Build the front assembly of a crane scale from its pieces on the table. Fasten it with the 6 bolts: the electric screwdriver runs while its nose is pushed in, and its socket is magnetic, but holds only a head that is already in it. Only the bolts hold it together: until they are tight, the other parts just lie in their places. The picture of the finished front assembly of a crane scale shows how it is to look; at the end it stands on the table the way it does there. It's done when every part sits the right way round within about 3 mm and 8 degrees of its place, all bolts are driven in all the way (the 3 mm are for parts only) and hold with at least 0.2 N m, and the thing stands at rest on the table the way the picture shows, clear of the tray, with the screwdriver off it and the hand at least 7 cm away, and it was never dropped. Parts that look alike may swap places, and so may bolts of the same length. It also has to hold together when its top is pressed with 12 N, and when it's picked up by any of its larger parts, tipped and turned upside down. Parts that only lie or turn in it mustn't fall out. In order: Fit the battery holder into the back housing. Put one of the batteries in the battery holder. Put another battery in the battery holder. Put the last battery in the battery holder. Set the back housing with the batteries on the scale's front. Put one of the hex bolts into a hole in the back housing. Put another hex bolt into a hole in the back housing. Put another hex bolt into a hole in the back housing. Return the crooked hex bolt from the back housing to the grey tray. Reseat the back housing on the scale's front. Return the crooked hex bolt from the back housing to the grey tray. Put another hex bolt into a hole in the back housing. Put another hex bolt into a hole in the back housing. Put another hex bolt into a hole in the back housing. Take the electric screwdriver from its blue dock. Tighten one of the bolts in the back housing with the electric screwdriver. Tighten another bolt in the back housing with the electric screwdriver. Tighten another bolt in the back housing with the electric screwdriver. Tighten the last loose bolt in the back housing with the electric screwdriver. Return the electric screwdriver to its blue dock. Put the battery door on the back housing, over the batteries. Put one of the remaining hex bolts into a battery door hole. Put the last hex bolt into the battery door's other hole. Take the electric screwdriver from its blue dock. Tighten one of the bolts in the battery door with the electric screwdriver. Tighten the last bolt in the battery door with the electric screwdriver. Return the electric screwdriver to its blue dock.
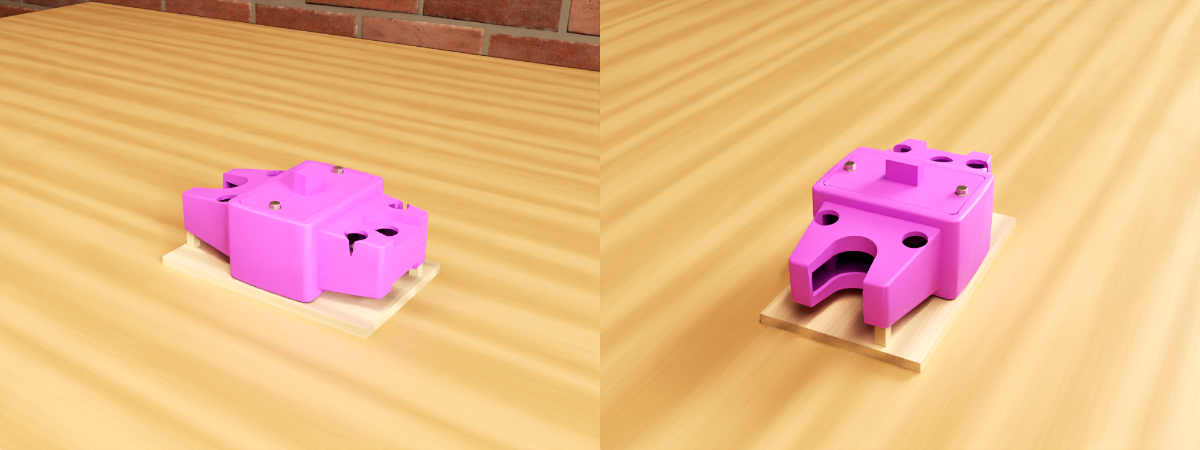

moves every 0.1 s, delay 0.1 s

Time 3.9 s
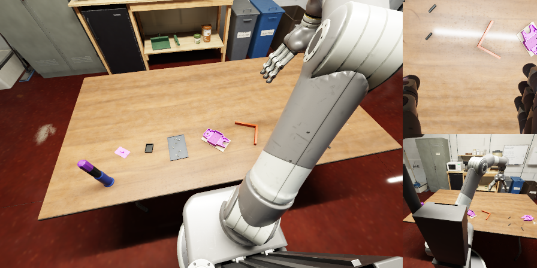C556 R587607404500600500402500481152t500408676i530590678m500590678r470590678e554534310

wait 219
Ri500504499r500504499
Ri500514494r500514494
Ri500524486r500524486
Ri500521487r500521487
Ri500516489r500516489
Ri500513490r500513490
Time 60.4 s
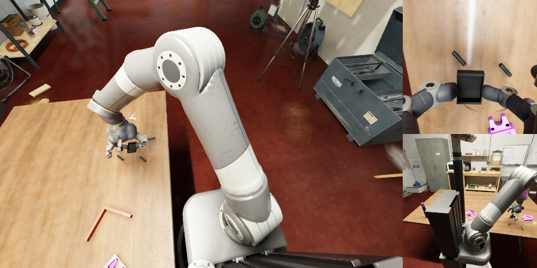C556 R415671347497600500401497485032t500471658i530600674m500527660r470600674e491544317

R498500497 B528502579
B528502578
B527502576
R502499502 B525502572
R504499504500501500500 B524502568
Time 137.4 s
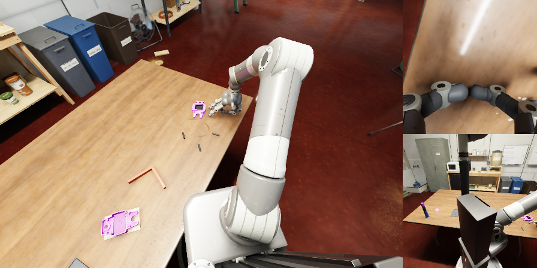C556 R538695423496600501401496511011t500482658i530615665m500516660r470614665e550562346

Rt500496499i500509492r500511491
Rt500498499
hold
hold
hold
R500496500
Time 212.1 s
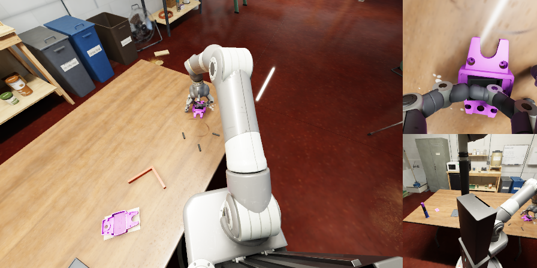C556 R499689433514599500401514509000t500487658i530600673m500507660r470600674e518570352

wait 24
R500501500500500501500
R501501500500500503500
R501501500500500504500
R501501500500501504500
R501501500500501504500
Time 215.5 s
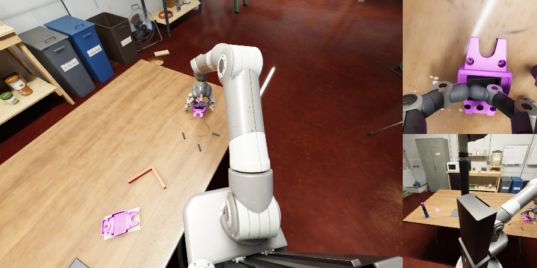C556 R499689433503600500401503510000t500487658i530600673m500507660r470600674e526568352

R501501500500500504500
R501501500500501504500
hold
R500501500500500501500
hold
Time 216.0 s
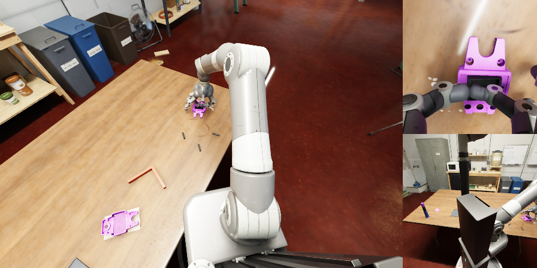C556 R499689433497600500401497511000t500487658i530600673m500508660r470600674e529568352

hold
hold
hold
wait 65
R500501500500500501500
R500501500501500503500
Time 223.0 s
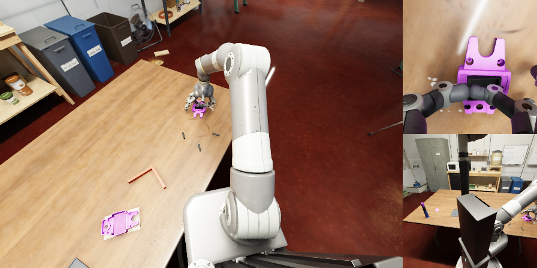C556 R499689433497600500401497510000t500487658i530600673m500508660r470600674e529568352

R501501500501500504500
R501501500500500503500
R500501500500500503500t500503499
R500501500500500503500
R500501499500500503500
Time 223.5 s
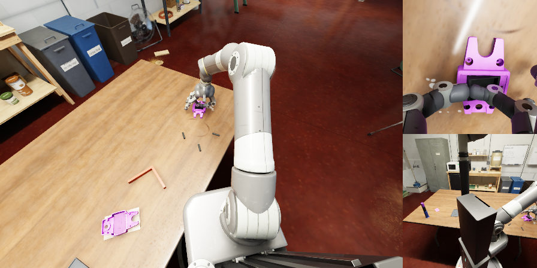C556 R499689433491600501401491510000t500488657i530600673m500508660r470600674e533567351

R500501499500500503500
R500501500500500503500
hold
R500499500
hold
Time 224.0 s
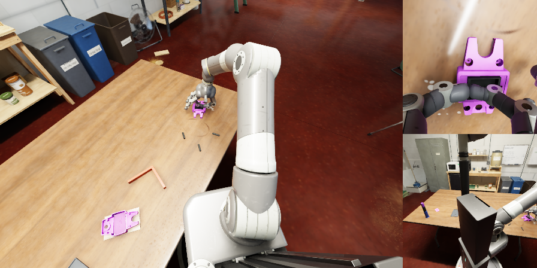C556 R499690432487599501401487510000t500488658i530600673m500507660r470600674e535567351

hold
hold
hold
hold
hold
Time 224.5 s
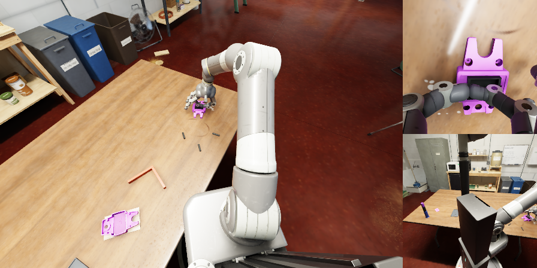C556 R499689432487599501401487510000t500488658i530600673m500507660r470600674e535567351

hold
hold
hold
Rt500503498
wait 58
Rt500501499m500498499
Rt500501500m500499500
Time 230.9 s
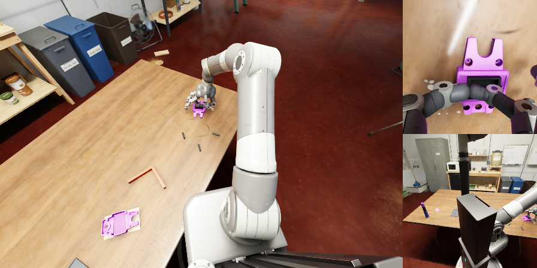C556 R499689432487599501401487510000t500488658i530600673m500507660r470600674e535567351

Rt500498500m500502500
Rt500497500m500503500
Rt500495500m500505500
Rt500493500i500510494m500509500r500510494
Rt500495500i500517490r500516490
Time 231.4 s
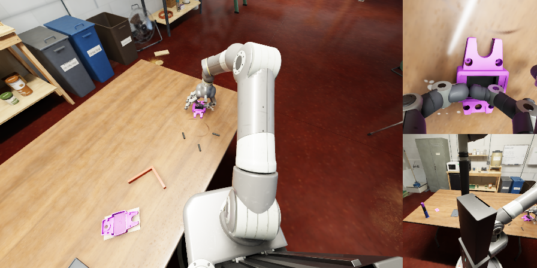C556 R499689432487599501401487510003t500484658i530600673m500511660r470600674e535567351

Ri500518489r500516490
Ri500514490r500513491
Ri500508493r500510492
R500495500500500499500t500493500i500505496m500507500
R500487500499500498500t500485502m500515500
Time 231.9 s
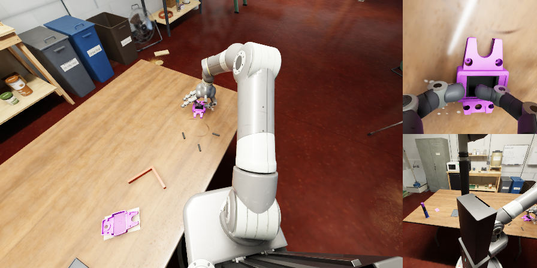C556 R499689432487599501401487510014t500480658i530622659m500518660r470622660e535567351

R499481501498500496500t500485502i500501499r500502498
R499480503495500493500t500490501
R499483504495500492500i500501499
R499488503496500493500i500504496
R499493502t500499499
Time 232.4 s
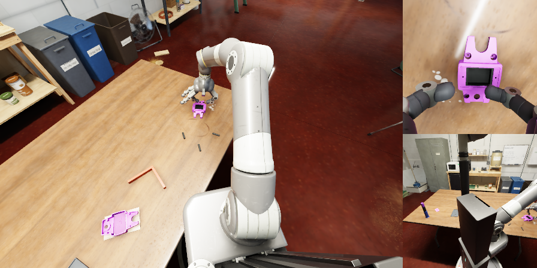C556 R499680433498600495401498510043t500466659i530622660m500532660r470624657e528567351

R499498501499500498500t500500499
Ri500504496
hold
hold
hold
hold
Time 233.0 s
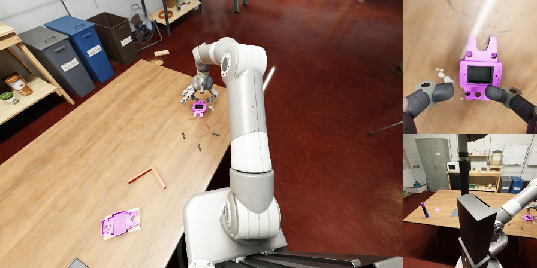C556 R499679434500600494401501510043t500465658i530622660m500532660r470624657e527568351

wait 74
R497499496499499500500
R492498489498497501500
R485498480496494501500
R480497472494492500500
R476497468493491500500
R475496467493490500500
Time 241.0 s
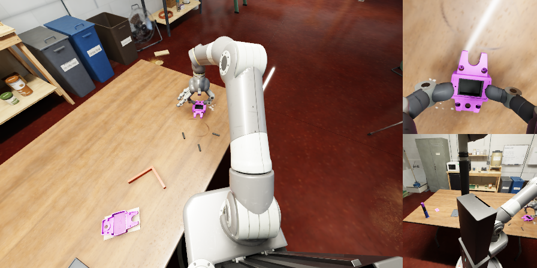C556 R492678423501599487400501500043t500465658i530622660m500532660r470624657e524564349

R476496466492490499500
R476497465492490499500
R475497465492490499500
R475497465493490499500
R476503467493491499500
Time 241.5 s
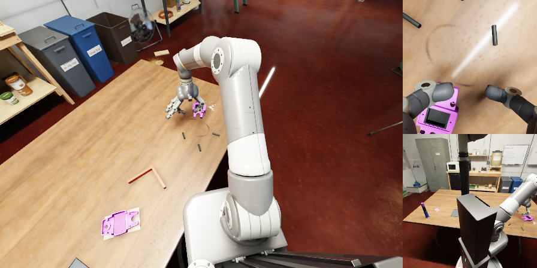C556 R479676405505597475402501482043t500465658i530622660m500532660r470624657e519561346

R477512470494492499500
R483519477495495499500
R490522486
R496520493e499509507
R498514497500500500500
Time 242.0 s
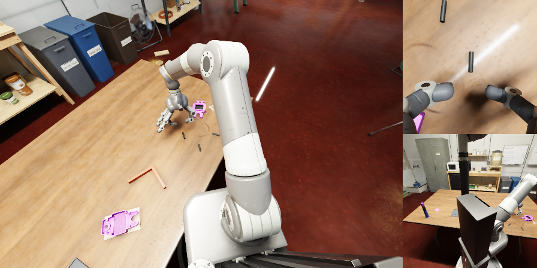C556 R469683391511594468404501471044t500465658i530622660m500532660r470624657e513563346

R499507499
R499502500
R500500500
hold
hold
hold
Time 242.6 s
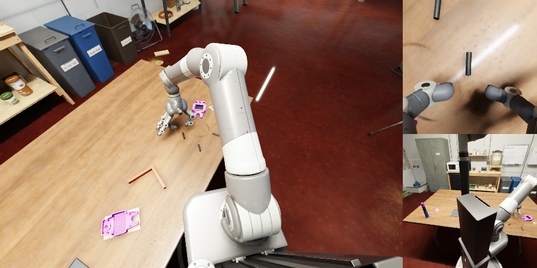C556 R469688390511594468404501470044t500465658i530622660m500532660r470624657e513565348

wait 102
Rt500505500i500503497m500496500
R502502496504499501500t500506500m500489500
R504505491510499503500t500506500m500495500
R506507486515500504500t500504500m500495500
R507508484517500505500t500503500m500496500
R506509485516499505500t500503500
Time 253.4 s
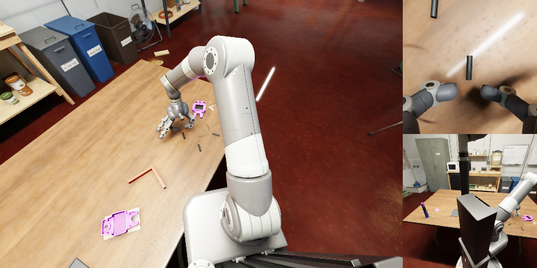C556 R470690386507599484405501470029t500471658i530621660m500524660r470624657e516554340

R504508488512499505500t500503500
R502508493507500503500t500504500
R501508497504500501500t500500499m500498499
R500508498t500501498i500501499m500495498r500496504
R500506499t500501499i500498502r500493506
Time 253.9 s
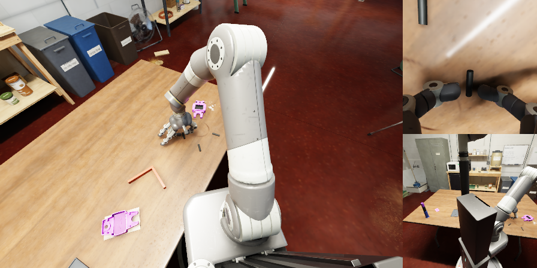C556 R472695382501600501405501469022t500475658i530621660m500520660r470624657e516550335

R500503500i500497503m500496499r500493506
Rt500502500i500496503r500492506
Rm500498500r500492506
R501501501t500502500i500496503m500498500r500492506
Rt500502500i500494504m500498500r500492506
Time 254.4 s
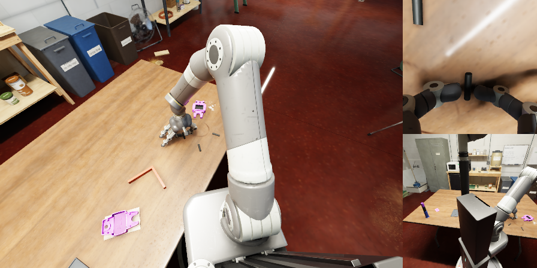C556 R471696382500600500405500469015t500476657i530618663m500515658r470617663e516550336

Rt500503500i500494505m500498500
Rt500503499i500493505m500498500
Rm500498500
Rt500502500i500496503m500498500r500494504
R502502500t500502500i500495503m500498500
Rt500502500m500498500
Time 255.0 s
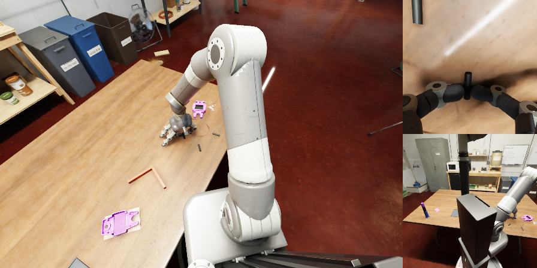C556 R471696382499600500405499469007t500481657i530615665m500511658r470615665e517550336

Rt500502500m500498500r500493505
Rt500502500i500492505m500498500
Rt500502500m500498500
Rt500502500i500492505m500498500r500494504
Rt500502500i500492505
Rt500502499m500498499
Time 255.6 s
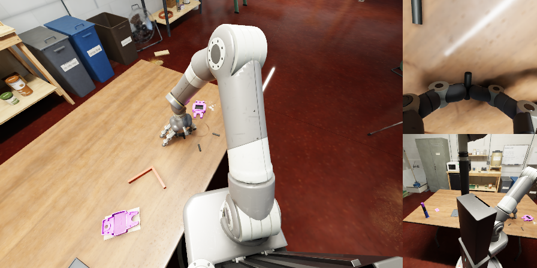C556 R471696382499600500405499469003t500483657i530613666m500509659r470614665e517550336

Rt500502499m500497499r500494504
hold
hold
hold
Rt500503499
hold
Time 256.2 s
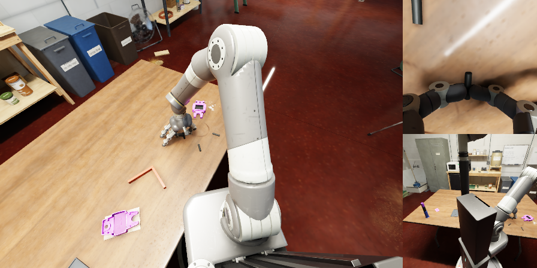C556 R471696382499600500405499469003t500483657i530613666m500509659r470614666e517550336

hold
Rr500494504
Rt500502499m500496498
hold
R502498501
R503489503
R504477506i500494504r500495503
R503465508r500497502
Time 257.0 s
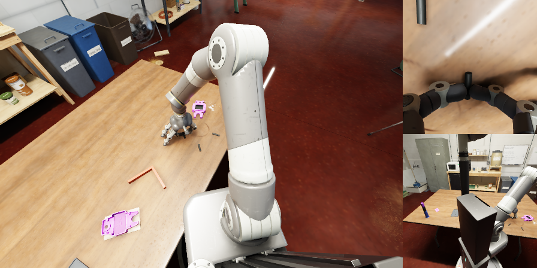C556 R472694382500600500405500469003t500483658i530608669m500509659r470609669e518549334

R505462513500496499500r500497502
R508466521501489499500
R511476530501483499500
R514490535501477499500
R516499538502473500500
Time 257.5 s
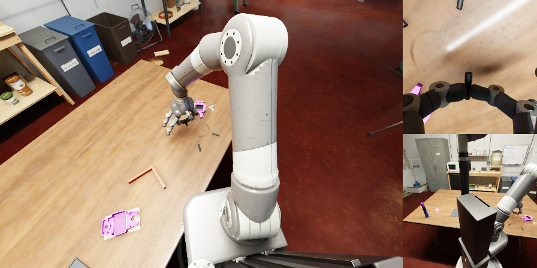C556 R476676392501600502411502455003t500483658i530605671m500509659r470606671e523544330

R517501540503473500500
R516501539503473500500
R516502538503473501500
R515501539503473501500
R516501539503473501500
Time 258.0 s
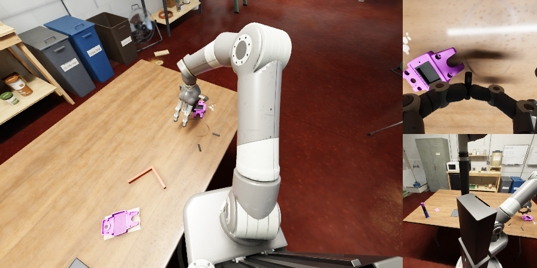C556 R485676415498600506451504413003t500483658i530605671m500509659r470605671e534555342

R514504537503474501500
R514509532502478501500t500502500
R511514524502485501500
R508519516502492501500
R504519509m500496498
